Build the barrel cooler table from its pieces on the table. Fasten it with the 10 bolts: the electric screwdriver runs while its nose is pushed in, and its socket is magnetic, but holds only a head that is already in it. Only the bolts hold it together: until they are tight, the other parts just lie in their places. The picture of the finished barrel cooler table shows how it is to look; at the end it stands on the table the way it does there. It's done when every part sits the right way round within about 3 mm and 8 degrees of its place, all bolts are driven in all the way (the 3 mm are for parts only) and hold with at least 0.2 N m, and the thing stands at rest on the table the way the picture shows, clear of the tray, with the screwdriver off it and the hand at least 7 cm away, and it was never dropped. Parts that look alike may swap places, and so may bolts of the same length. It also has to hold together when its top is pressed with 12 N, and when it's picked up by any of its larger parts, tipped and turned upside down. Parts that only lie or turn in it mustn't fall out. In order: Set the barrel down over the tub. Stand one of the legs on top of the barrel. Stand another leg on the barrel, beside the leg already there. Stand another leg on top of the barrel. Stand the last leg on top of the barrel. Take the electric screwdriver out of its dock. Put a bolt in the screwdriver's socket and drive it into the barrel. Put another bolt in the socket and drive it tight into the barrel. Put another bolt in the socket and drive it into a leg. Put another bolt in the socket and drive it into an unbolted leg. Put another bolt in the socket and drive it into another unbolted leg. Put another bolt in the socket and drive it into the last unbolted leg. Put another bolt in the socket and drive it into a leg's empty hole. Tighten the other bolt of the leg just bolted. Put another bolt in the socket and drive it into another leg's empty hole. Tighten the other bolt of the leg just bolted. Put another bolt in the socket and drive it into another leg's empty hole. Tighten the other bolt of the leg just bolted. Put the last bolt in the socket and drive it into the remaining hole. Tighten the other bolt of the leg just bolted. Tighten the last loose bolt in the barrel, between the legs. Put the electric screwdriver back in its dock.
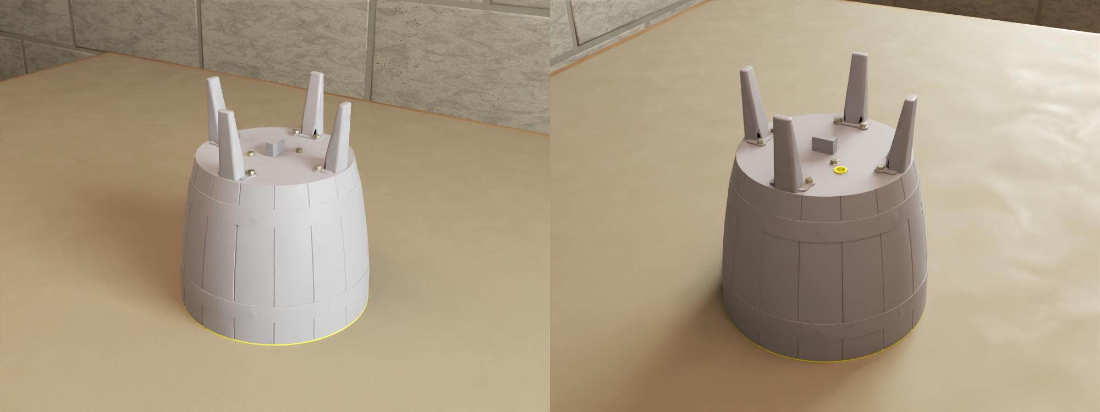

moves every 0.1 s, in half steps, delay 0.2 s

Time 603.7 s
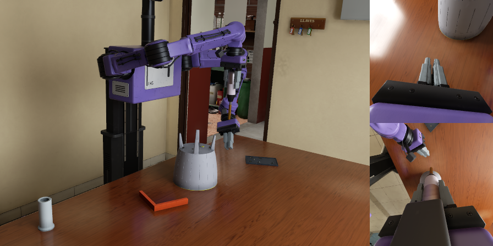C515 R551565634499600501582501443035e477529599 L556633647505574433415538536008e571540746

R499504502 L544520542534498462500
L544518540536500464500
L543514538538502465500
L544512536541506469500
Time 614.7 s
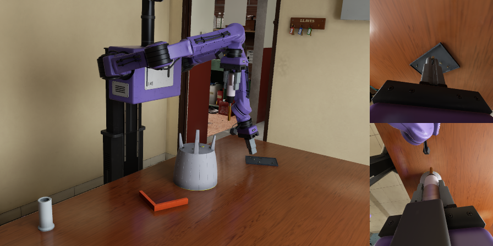C515 R551566634499600501582501443035e477529599 L585640660532594491451525583002e559521712

L475474474450496515500
L475474476451496519500
L477474475454498520500
L477472475454498522500
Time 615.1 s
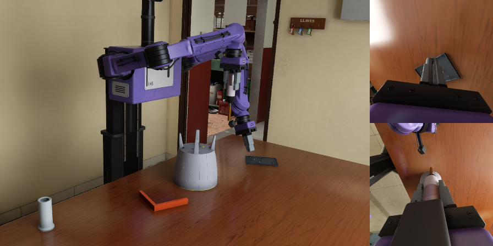C515 R550566634499600501582501443035e477529599 L581637657527591470447540575002e563520721

L479470474455498526500
L475470476456500530500
L475468476459502531500
L473470476461504533500
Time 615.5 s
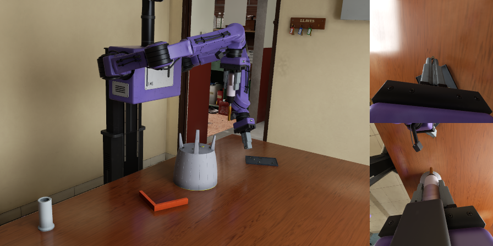C515 R551566634499600501582501443035e477529599 L578633653516584448440550562002e568527738

L473468474464506536500
L471466477466508538500
L471464477471512541500
L469464477474514542500
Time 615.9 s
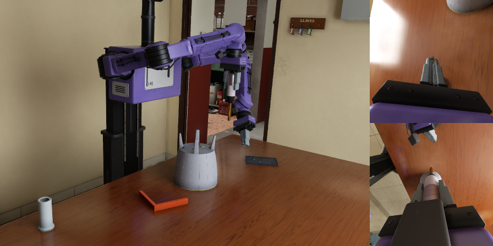C515 R551566634499600501582501443035e477529599 L573628649498571430431550552002e569532748

L469464477479516545500
L466464480483518546500
L464464480489520544500
L462464483493524545500
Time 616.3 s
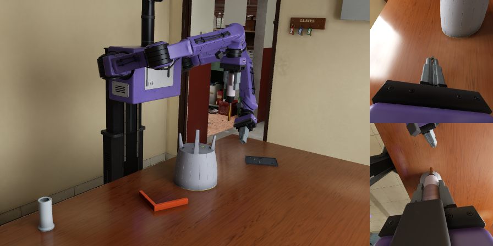C515 R550566634499600501582501443035e477529599 L570623646479560423425541552002e569529743

L462466483499526544500
L461468485505528542500
L463468487511528541500
L465468486514528538500
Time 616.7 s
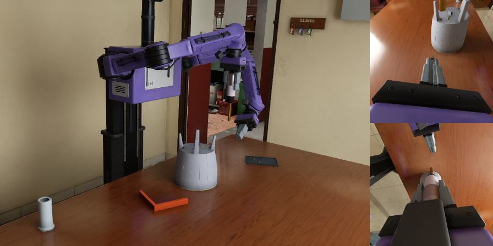C515 R551566634499600501582501443035e477529599 L564617642453548426424521562002e568528733

L464466480514524529500
L455462470512518522500
L456462466507512513500
L461468469
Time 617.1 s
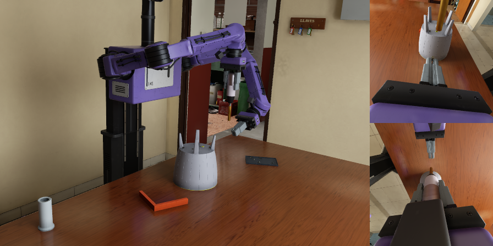C515 R551566634499600501582501443035e477529599 L559613640437544436430505572002e567528727

L474476478
L486484487
L494490493
L498492499
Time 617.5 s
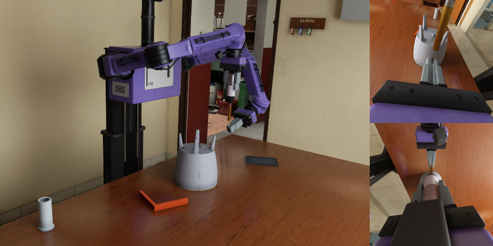C515 R550566634499600501582501443035e477529599 L553608635433543439433500574002e565526723

hold
hold
L500498500
hold
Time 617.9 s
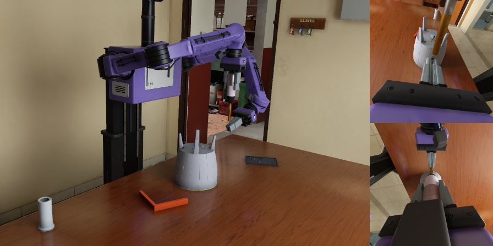C515 R551566634499600501582501443035e477529599 L553607635433543439433500574002e565525723

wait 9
R494504500
R489512499 L498498501
R487516497
R491514498
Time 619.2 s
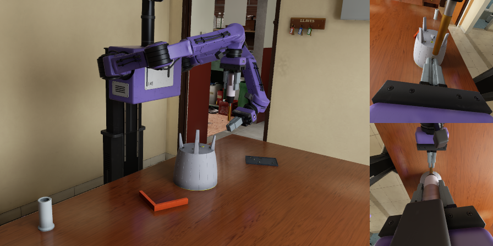C515 R550566634499600501582501443035e477530598 L553607635433542439433500574002e565525723

R496512499 L500498500
R498508501
R500508500
R501506502 L498500501
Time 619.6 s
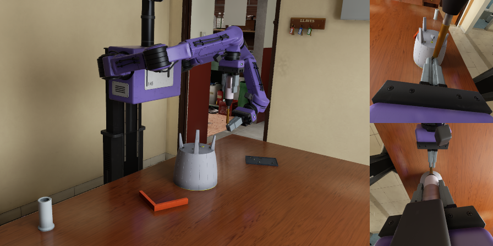C515 R549569634499600501582501443035e476531597 L553607635433543439433500574002e565525723

R500508500
R500508500
hold
R498506501
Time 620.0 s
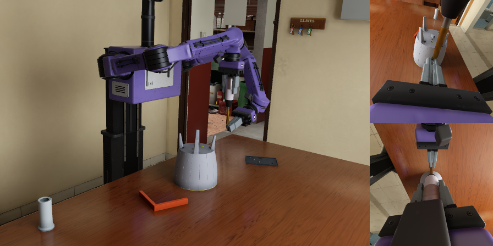C515 R549570634498600501582502443035e476532597 L553607635433543439433500574003e565525723

R499506502 L498494499491500506500
L498494499484500517500
L495494497477500524500
L496496499475500529500
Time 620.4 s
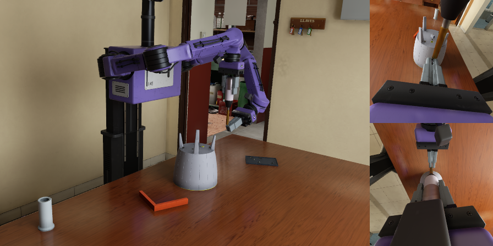C515 R549570634499600500582501443035e476532597 L552607635433542439433501574003e565525723

L497496497473498530500
L495496497473498530500
R500504500 L497496497473498530500
L495496497473500530500
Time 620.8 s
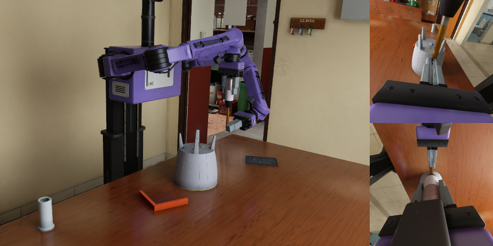C515 R549570634499600500582501443035e476532597 L552607634428523435433500574003e568534725

R500502500 L498496499477500523500
R500498500 L498498499485500514500
R498494501
R498490501 L498498501
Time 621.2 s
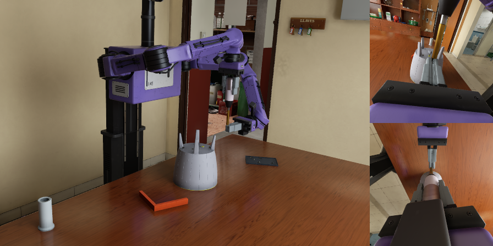C515 R549570634499600500582501443035e476533597 L551608633426503433433500574002e569546726

R501488502
R505486503
R509488504
R510490506
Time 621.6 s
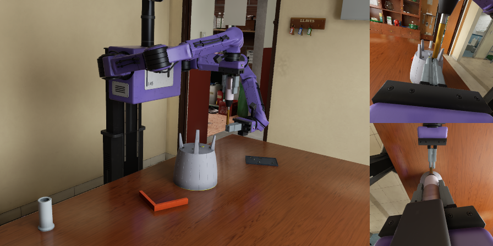C515 R549569634499600501582501443035e476532597 L551607633426501433433501574002e569548726

R507492504
R503492503
hold
hold
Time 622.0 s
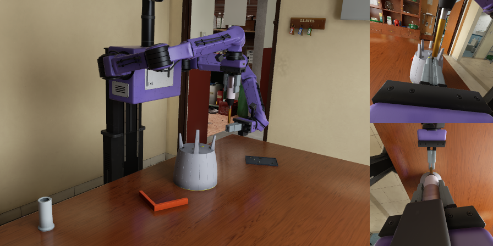C515 R551568635499600501582502443035e477531599 L551607633426501433433501574002e569548726

R498496501
hold
hold
hold
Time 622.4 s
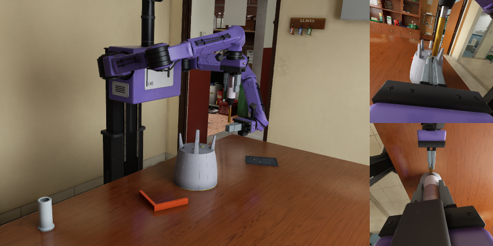C515 R551568635499600501582501443035e478531599 L551607633426501433433501574002e569548726

hold
hold
hold
hold
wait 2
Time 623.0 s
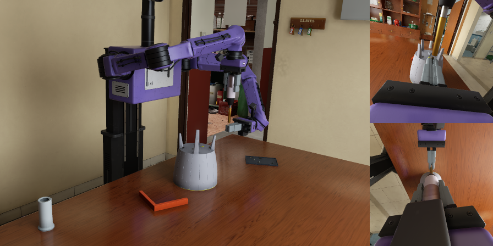C515 R551568635499600501582501443035e478531599 L551607633426501433433501574002e569548726

hold
hold
hold
hold
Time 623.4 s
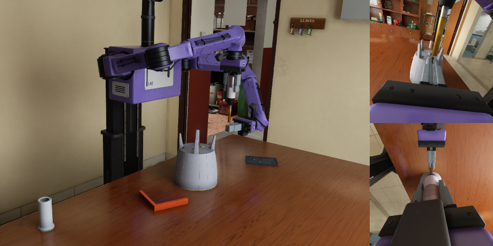C515 R551568635499600501582501443035e478531599 L551607633426501433433501574002e569548726

hold
hold
hold
hold
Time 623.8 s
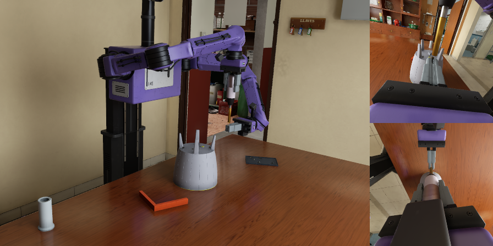C515 R551568635499600501582501443035e478531599 L551607633426501433433501574002e569548726

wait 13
R498498499
R492502492
R489506488
R491506490
R495504495 L500498500
R498502499
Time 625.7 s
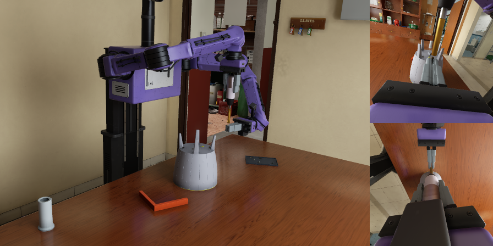C515 R550569633499600501582501443035e476532597 L551607633426501433433501574002e569548726

hold
R500502500
R500502500
R500504500
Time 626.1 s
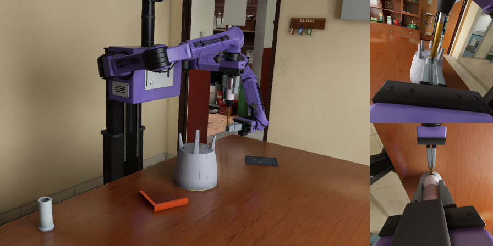C515 R549569633499600501582501443035e476532597 L551607633426501433433501574002e569548726

R498504501
R499506502 L498498501
R499510502
R499514502
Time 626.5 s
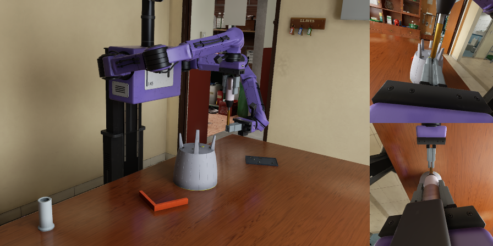C515 R550570633499600501582501443035e476532597 L551607633426501433433501574002e569548726

R500514500
R500512500
hold
hold
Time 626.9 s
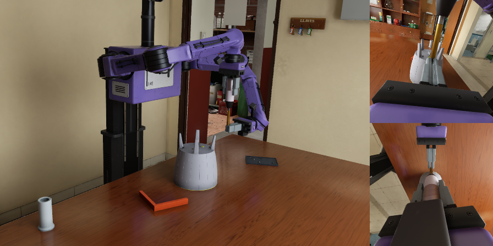C515 R550571633499600501582501443035e476533597 L551608634426501433433501574003e569548726

R498502501
R500498500 L498496501498498501509
R498494501 L500496500
R500494500
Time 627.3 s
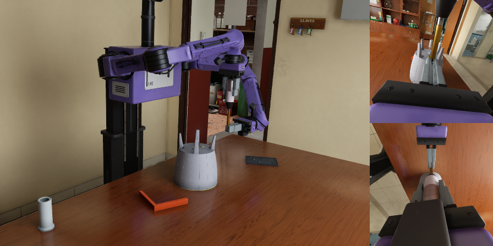C515 R550572633499600501582502443035e476533597 L551608634426502433433501574003e569548726

R498494501
L500496500
hold
L498498501
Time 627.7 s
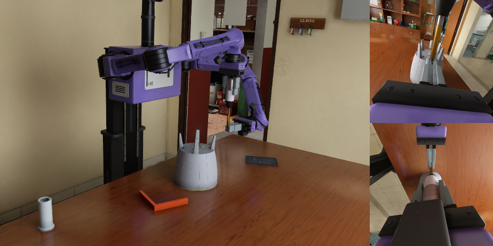C515 R550571633499600501582501443036e476532597 L551607633426501432432501574003e569548726

hold
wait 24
L500500500500500500515
L500500500500500500509
L500500500500500500497
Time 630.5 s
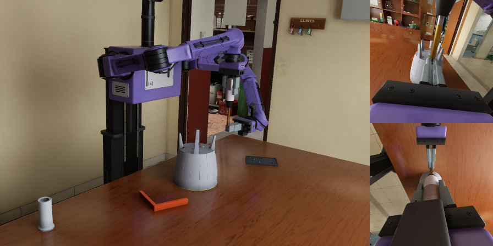C515 R550570633499600501582501443036e476532597 L551607633426501432432501574003e570548726

hold
R500492500 L498502501
R498474501 L498508501500500500497
R491460496 L498512499502502499500
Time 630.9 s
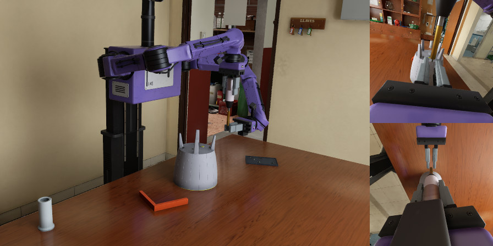C515 R550571633499600501582501443036e476533597 L551607633426501432432501574015e569548726

R469458485 L492512494505502497500
R445468473 L481510484513504493497
R419484459 L465506470521504486500
R400496450 L452504459527506478497
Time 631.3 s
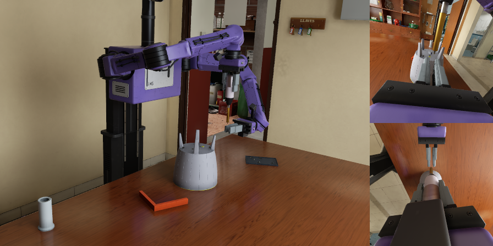C515 R548566632499600500582501443036e473530595 L551609633426502433433500574008e569548725

R391502446 L444504453532506471500
R386506445 L444506451535504466506
R387508447 L444508453534502462500e461412436
R394512451 L449508455531498461500
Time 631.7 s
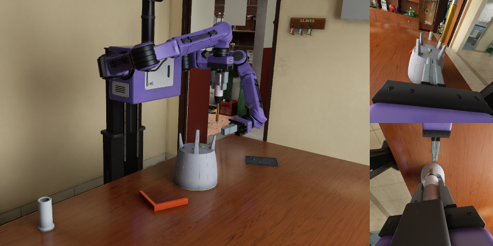C515 R535565625499600501582501443036e464531586 L545609628425517436435497576000e568541720

R411522459 L453506461529498461500
R435536472 L459508463525496462500
R463552485 L460510465519496470500
R484562496 L462516464513496478500
